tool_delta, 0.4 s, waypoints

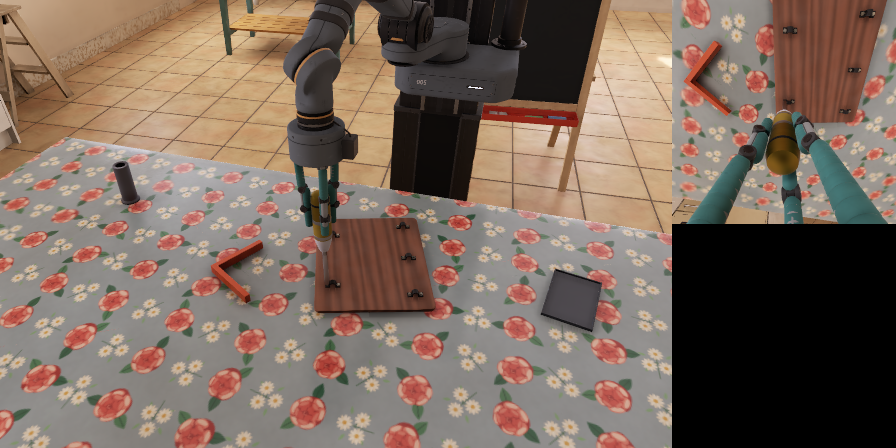R -34 592 792, 3 100 -7, 73 3 68, 36. Base. Camera 766, -1 60 80, 100 1 0

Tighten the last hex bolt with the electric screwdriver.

R494500504500504500464
